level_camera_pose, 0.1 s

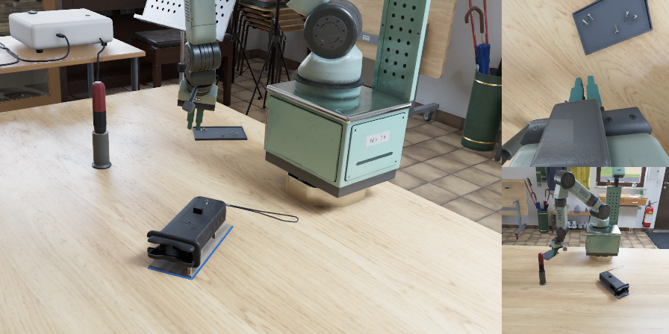R -116 571 1556, -10 92 39, 100 10 2, 10. Camera 1405, 2 40 91, 100 -6 0
R471643639490592539600510502010

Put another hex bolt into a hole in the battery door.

R472643641490590542599510502010
